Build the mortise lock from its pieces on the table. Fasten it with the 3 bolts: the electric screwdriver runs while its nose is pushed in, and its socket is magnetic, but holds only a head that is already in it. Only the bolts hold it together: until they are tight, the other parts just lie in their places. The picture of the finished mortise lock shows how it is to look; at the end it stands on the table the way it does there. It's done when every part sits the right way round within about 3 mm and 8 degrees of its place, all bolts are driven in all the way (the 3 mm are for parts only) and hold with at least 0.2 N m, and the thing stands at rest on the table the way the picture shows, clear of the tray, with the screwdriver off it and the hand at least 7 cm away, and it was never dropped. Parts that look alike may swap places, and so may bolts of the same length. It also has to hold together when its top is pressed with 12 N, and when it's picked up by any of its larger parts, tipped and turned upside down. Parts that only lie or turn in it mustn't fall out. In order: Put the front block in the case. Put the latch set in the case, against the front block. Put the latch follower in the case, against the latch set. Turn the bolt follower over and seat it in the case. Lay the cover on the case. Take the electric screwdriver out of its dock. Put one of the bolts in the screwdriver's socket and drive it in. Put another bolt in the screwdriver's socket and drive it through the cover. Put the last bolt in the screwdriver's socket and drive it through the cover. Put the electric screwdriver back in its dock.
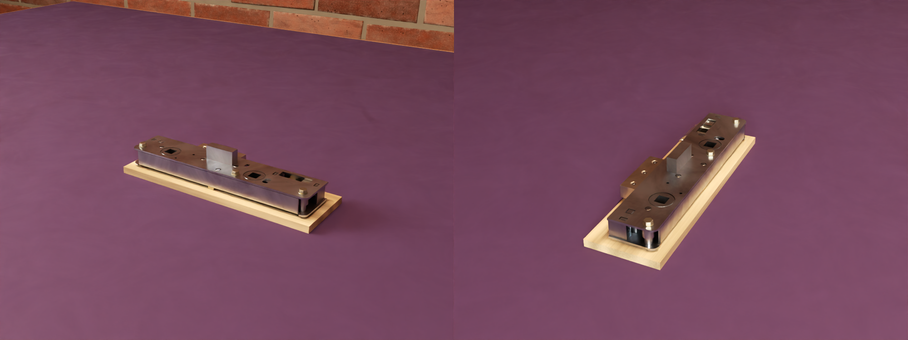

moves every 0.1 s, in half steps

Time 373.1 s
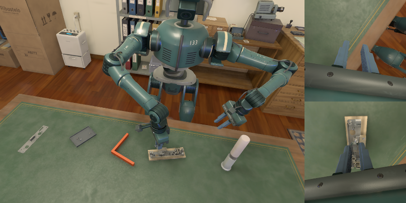C543 R518679366506600499467503594016e465604419 L592665391459591506473481594026e671609436

R502548489501498512500 L543510498500482463500
R502538493 L544510500499482461500
R502524496 L543508501497482462500
R500514500 L539506499497484465500
R500506500 L531506502497488472500
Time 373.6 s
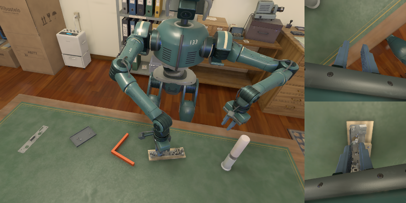C543 R519688364501600499466501594016e471609417 L603668391491600501454495589026e669608433

L521504502497492480500
L511502502
L503500500500498497500
hold
hold
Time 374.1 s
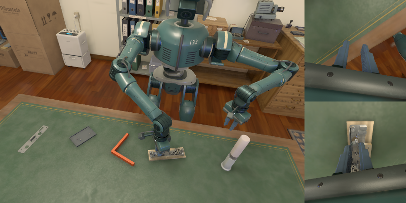C543 R519688364501600499466501594016e471609417 L606668391500600500450500587026e668608432

hold
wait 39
R498502501501502502500
R498502501501504502500
R498502501500504500500
R500502500500504500500
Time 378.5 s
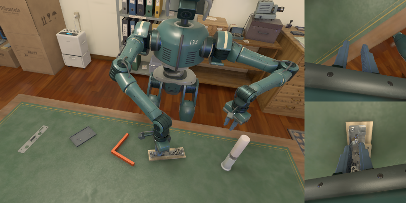C543 R518689365500600500468500595016e471609417 L606668391500600500450500587026e668608432

R500502500502506499500
R500502500
R498502501
hold
R500502500
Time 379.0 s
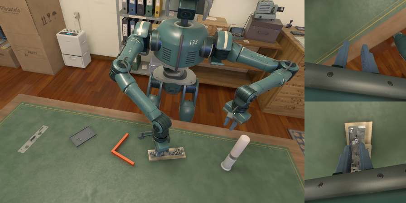C543 R518689365501600500470500595016e471610417 L606668391500600500450500587026e668608432

R500502500
R500502500
R500502500
R500502500
R500502500
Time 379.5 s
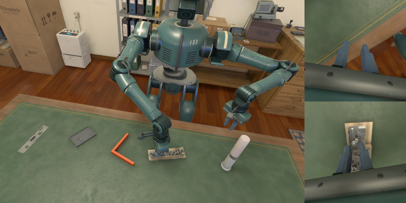C543 R518690365501600501470500595016e471610417 L606668391500600500450500587026e668608432

R500502500
R500502500
R500502500
R499502498
R500502500
R500500500
hold
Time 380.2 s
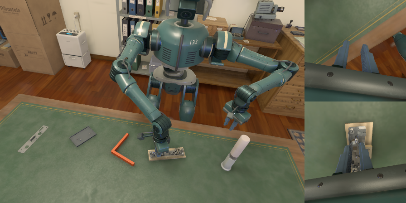C543 R518690365501600501470500595016e471610417 L606668391500600500450500587026e668608432

hold
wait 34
R498500501501500502500
R498502501
hold
R499500498498500501500
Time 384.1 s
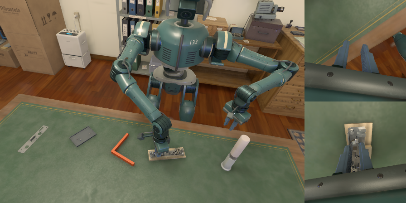C543 R518690365500600501470499595016e472610417 L606668391500600500450500587026e668608432

hold
R499502498
R500500497
hold
hold
R500500500
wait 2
R500500503
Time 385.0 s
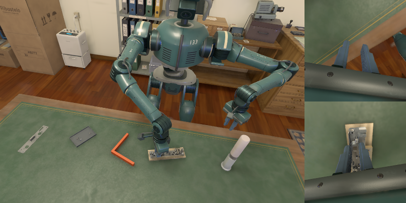C543 R518691364500600500470500595016e472610417 L606668391500600500450500587026e668608432

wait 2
R501502502
hold
R502502499
hold
R500504500
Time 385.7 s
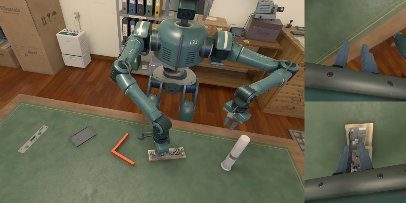C543 R518691364499600500470500595016e472610417 L606668391500600500450500587026e668608432

hold
hold
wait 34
R500502500
R500504500
R500506500
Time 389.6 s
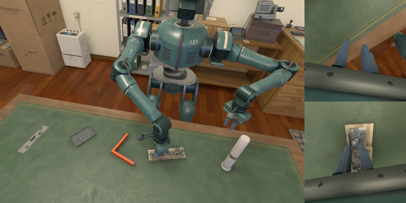C543 R518691364500600500470500595016e472611417 L606668391500600500450500587026e668608432

hold
R500502500500498500500
R500502500500496500500
R500504500500496500500
R500504500
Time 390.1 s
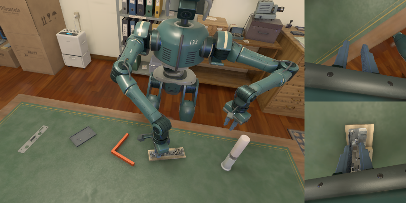C543 R518692364500600500468499595016e472611417 L606668391500600500450500587026e668608432

R500504500500498500500
hold
R500500500500500500500
hold
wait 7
R500500500500500500515
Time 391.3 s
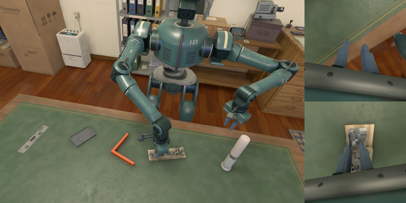C543 R518692364500600500468500595017e472611417 L606668391500600500450500587026e668608432

R500500500500500500506
hold
hold
hold
hold
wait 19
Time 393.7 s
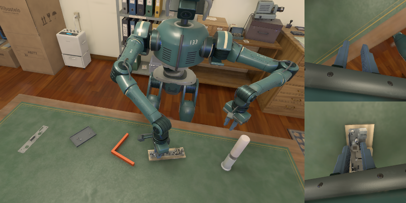C543 R518692364500600500468500595022e472611417 L606668391500600500450500587026e668608432

hold
hold
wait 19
R500498500
R500494500
R500492500
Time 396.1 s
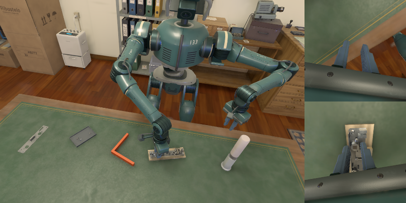C543 R518692364500600500468500595022e472611417 L606668391500600500450500587026e668608432

R500492500
hold
hold
R500502500500500500485
hold
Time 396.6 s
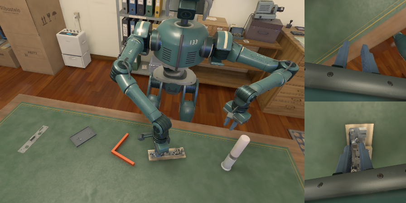C543 R518691364500600500468500595011e472610417 L606668391500600500450500587026e668608432

R500500500
hold
hold
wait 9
R500502500
hold
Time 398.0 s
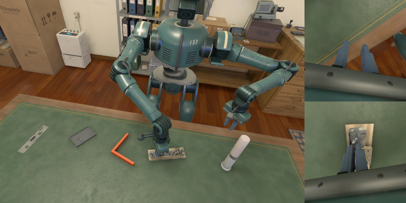C543 R518691364500600500468500595004e472610417 L606668391500600500450500587026e668608432

R500504500
hold
R500504500
hold
R500504500
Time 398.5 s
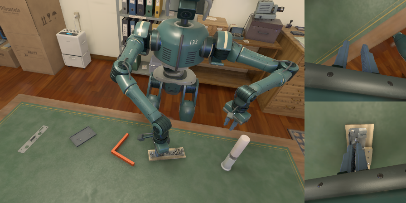C543 R518692364500600500468500595004e472611417 L606668391500600500450500587026e668608432

hold
R500502500
R500504500
hold
R500500500
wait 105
R500498500
R499492498
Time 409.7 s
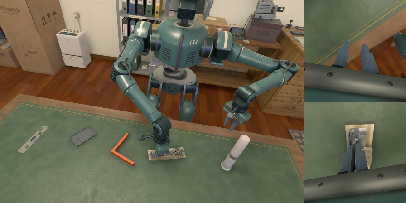C543 R518692364500600500468500595004e472611417 L606668391500600500450500587026e668608432

R499484498
R500474500
R500464500
R500456500
R500456500
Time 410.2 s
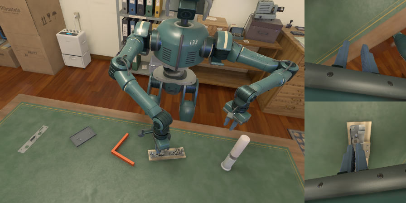C543 R518683364500600500468500595004e470607417 L606668391500600500450500587026e668608432

R500472500
hold
hold
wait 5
B500499500
B500496500
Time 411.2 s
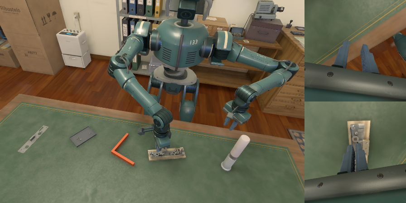C543 R518681364500600500468500595004e470605418 L606668391500600500450500587026e668608432

B500491500
B500486500
B500482500
B500478500
B500474500
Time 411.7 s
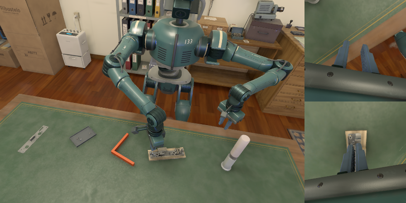C543 R510681366500600500468500595004e462605419 L598668392500600500450500587026e661608433

B500471500
B501469500
B501466500
R500500500 B500464500
B500462500
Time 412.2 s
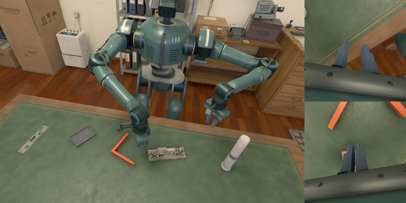C543 R493681368500600500468500595004e445605422 L582668395500600500450500587026e644608436

B500461500
B500461500
B500462500
B501462500
B501463500
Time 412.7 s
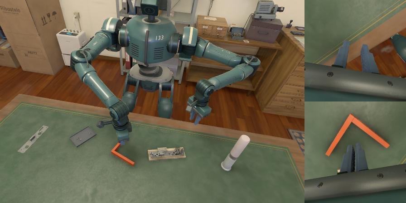C543 R473681372500600500468500595004e425605425 L561668399500600500450500587026e624608440

B500465500
B500467500
B500470500
B500473499
B500477499
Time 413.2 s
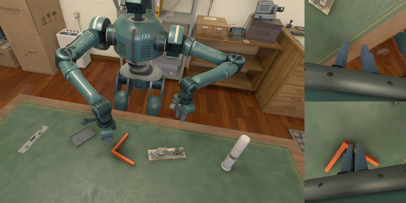C543 R456681375500600500468500595004e408605428 L544668401500600500450500587026e607608442

B500480500
B500484501
B500489500
B500494500
hold
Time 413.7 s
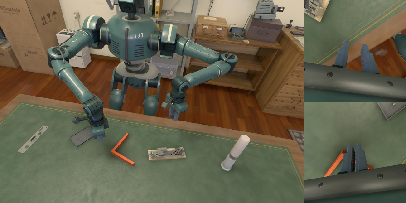C543 R449681376500600500468500595004e401605429 L537668403500600500450500587026e600608444

hold
hold
hold
hold
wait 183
R496500501500496500529
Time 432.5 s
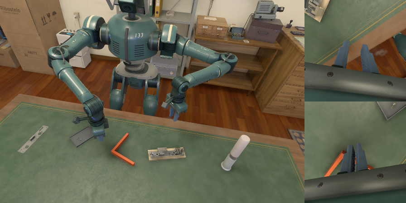C543 R449681376500600500468500595004e401605429 L537668403500600500450500587026e600608444

R481502501500484500500
R461506504500470500500
R436508505500452500500
R420510506500438500500
R413510507502432499500
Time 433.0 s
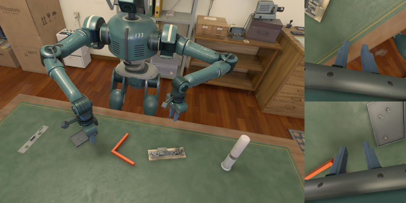C543 R434682377499600500434500575033e392605432 L537668403500600500450500587026e600608444

R414510508502432499500
R413510510499432498500
R413510510499430498500
R416510510500430500500
R419508508500430500500
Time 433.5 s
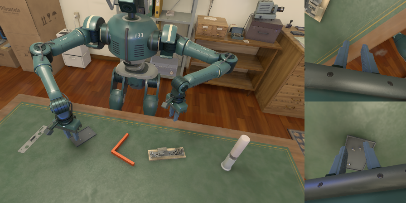C543 R412685379500600499402500521033e377606440 L537668403500600500450500587026e600608444

R419508508500430500500
R415508506500432500500
R412506508500432500500
R413504510500430500500
R416506510500430500500
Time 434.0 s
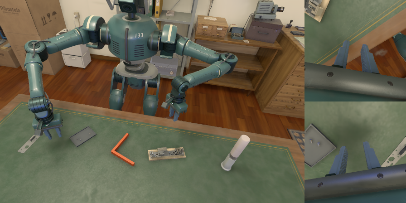C543 R389687381501600499409500460033e367608449 L537668403500600500450500587026e600608444

R416508510500432500500
R414508508500432500500
R413508510500430500500
R413510510500430500500
R417510509500434500500
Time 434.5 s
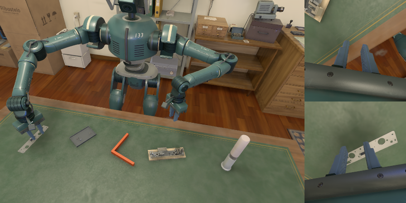C543 R366689384501600500449500414033e361610455 L537668403500600500450500587026e600608444

R435508506500446500500
R454506504498460501500
R477504502498478501500
R491502502
hold
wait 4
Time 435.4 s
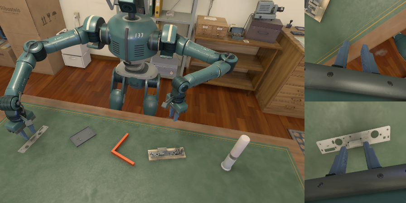C543 R358690385500600499471499404033e360612457 L537668403500600500450500587026e600608444

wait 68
R500502500
R500508500e505498494
R500518500 Le500500500
R500526500502502499500e507510492
R498530501
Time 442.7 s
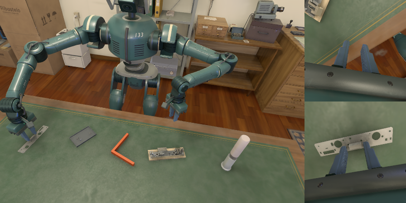C543 R358694385501600500471500404033e361613456 L537669403500600500450500587026e600609444

R499518498
R500514500
R502508499
hold
R498502501
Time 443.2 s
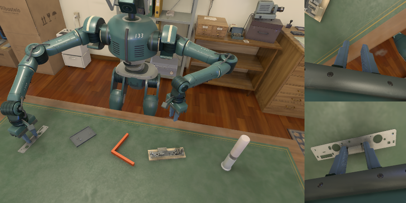C543 R358697384501600500471500404033e362615455 L537668403500600500450500587026e600609444

hold
hold
R500500500500500500466
hold
hold
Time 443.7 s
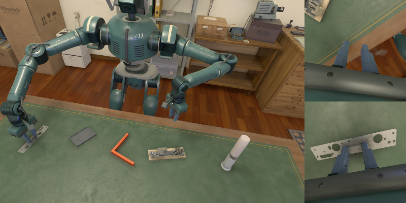C543 R358697385501600500471500404025e362615455 L537668403500600500450500587026e600609444

hold
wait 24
R500496500
R500490500
R500478500
R502466499
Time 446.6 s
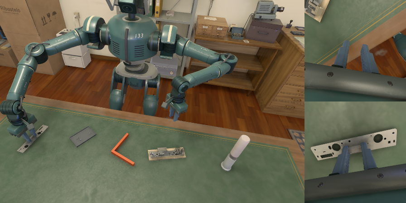C543 R358695385501600500471500404025e362614455 L537668403500600500450500587026e600609444

R502460499
R501460502
R498472501
hold
R500498500
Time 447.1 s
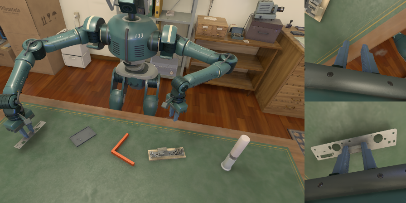C543 R358688385501600500471500404025e360610457 L537668403500600500450500587026e600609444

hold
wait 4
B500501500
B500505500
B500510500
B500514500
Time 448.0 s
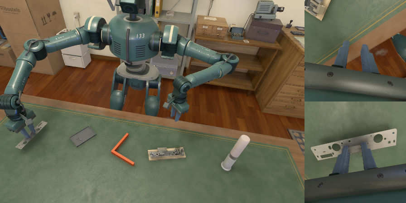C543 R361687384501600500471500404025e362610456 L540668402500600500450500587026e602609443

B500519500
B500523500
B500527500
B500530500
B500533500
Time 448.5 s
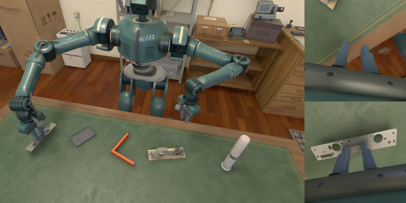C543 R374688382501600500471500404025e374610454 L553668400500600500450500587026e614609441

B500535500
B500537500
B500538500
B500538500
B500538500
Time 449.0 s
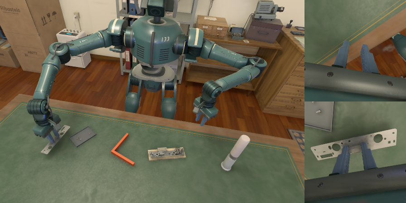C543 R393687378501600500471500404025e393610451 L573668396500600500450500587026e633609438

B500538500
B500537500
B500535500
B501532500
B501529500
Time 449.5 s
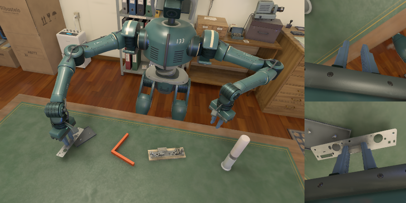C543 R412687375501600500471500404025e412610447 L591668393500600500450500587026e652609434

B500525500
B500522500
B500518500
B500513500
B500508500
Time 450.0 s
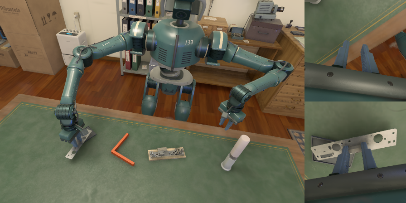C543 R421687373501600500471500404025e423610445 L601668391500600500450500587026e663609433

hold
hold
hold
hold
hold
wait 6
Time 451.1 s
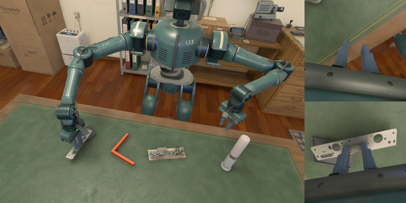C543 R421687373501600500471500404025e423610445 L601668391500600500450500587026e663609432

hold
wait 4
R517496500500506500500
R542494499500512500500
R568488497500520500500
R589484496500528500500
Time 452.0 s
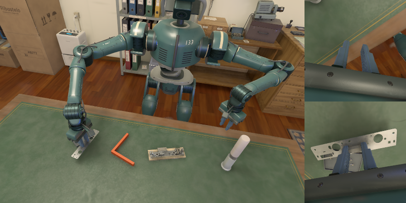C543 R432686373501600500460500408025e424609445 L601668391500600500450500587026e663609432

R602482494500532500500
R607482493500532500500
R604484493502532499500
R601486493502532499500
R602488494500532500500e534486465
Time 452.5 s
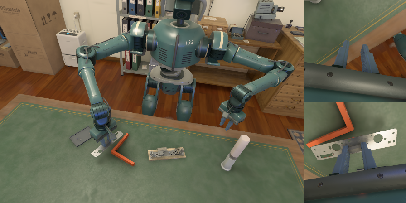C543 R459682371501600500435501424025e429606438 L601668391500600500450500587026e663609432

R602488497500532500500
R605488497500532500500
R607490493500532500500
R607492491500532500500
R607492491500534500500
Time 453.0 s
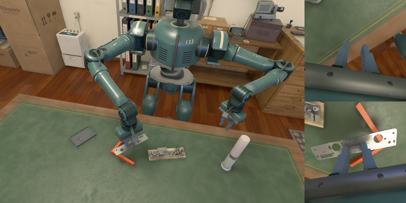C543 R487679370501600500416501446025e441604428 L601668391500600500450500587026e663608432

R605496495500534500500
R604498496500532500500
R604502496500532500500
R606504496500532500500
R605512497500532500500
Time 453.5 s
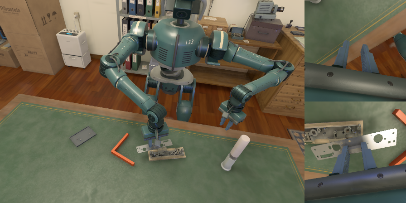C543 R515680369501600501404501473025e460606419 L601668391500600500450500587026e663608432

R599522497498530501500
R574534496498522501500
R543544498500512500500
R518538497499506498500
R506526501
